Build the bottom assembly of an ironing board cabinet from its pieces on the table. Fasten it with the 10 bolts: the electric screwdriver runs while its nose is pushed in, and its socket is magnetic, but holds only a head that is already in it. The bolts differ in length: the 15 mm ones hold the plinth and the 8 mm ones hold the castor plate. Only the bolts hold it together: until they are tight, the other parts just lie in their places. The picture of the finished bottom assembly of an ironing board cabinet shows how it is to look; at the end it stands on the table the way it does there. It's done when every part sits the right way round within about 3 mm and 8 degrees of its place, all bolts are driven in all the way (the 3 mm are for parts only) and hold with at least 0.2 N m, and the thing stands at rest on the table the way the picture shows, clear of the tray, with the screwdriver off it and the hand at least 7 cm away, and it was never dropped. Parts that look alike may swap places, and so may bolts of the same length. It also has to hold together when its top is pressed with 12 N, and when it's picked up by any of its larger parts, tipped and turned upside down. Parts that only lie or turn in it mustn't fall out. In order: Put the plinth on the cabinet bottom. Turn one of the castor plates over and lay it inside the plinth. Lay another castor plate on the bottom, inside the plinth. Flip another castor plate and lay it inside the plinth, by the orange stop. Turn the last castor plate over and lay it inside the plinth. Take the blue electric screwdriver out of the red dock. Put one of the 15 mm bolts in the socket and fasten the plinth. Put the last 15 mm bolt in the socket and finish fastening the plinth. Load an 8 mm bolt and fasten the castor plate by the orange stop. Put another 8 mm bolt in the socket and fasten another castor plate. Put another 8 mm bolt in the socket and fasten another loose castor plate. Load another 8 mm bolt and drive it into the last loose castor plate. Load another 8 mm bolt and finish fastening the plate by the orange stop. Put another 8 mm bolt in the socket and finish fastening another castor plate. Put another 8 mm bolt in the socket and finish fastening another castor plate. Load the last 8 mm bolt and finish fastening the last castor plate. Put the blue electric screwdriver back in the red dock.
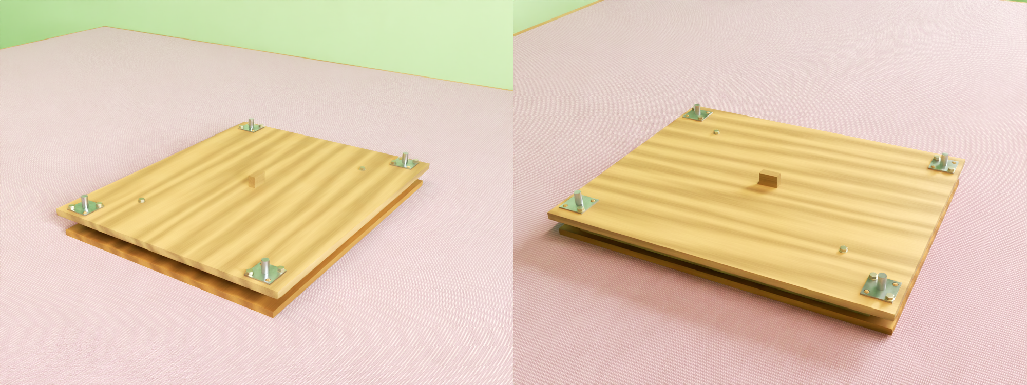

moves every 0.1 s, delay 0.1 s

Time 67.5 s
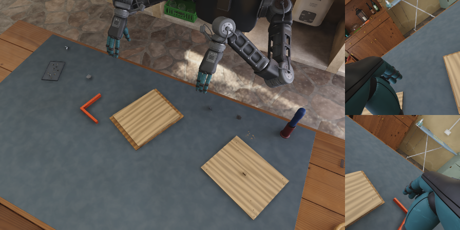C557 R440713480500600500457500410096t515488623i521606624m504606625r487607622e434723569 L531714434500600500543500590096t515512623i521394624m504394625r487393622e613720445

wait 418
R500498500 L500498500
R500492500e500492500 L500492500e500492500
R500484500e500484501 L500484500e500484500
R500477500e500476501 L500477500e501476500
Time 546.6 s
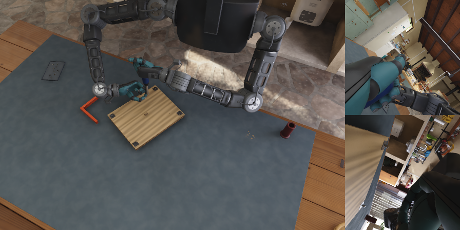C557 R466761444585519450551496586000t518538606i520551608m506544567r490542560e403704521 L460708461454497589589503546000t554400578i522461575m505461576r489464574e586750433

L494500496
L495501496
L497501497
R500499500 L499500499
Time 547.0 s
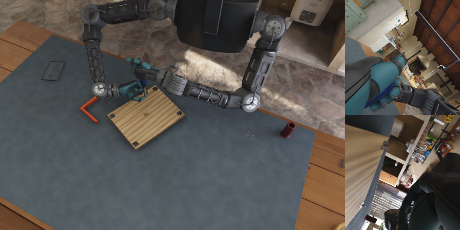C557 R465761444585519450551496586000t518538606i520551608m506544567r490542560e403704521 L458708460460497591591504540000t554400578i522461575m505461576r489464574e582749433

hold
hold
hold
hold
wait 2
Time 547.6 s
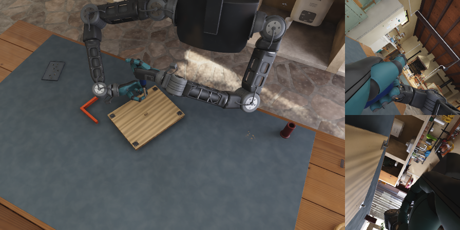C557 R465761444585519450551496586000t518538606i520551608m506544567r490542560e403703521 L458708460460497591591504540000t554400578i522461575m505461576r489464574e582749433

hold
hold
Rt500502499
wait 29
L499499500
L498499500
hold
L499500500
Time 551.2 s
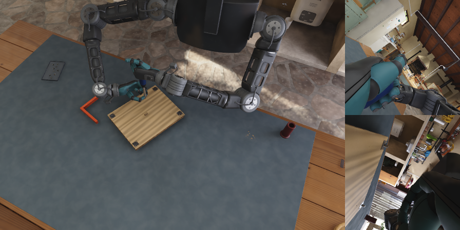C557 R466761444585519450551496586000t518538606i520551608m506544567r490542560e403703521 L458708460460497591591504540000t554400578i522461575m505461576r489464574e582749433

Le500499497
hold
hold
hold
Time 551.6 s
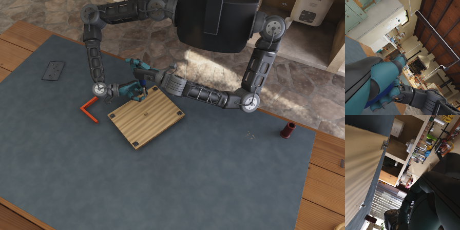C557 R466761444585519450551496586000t518538606i520551608m506544567r490542560e403704521 L458708460460497591591504540000t554400578i522461575m505461576r489464574e582749432

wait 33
L499500500
hold
hold
L500501499
hold
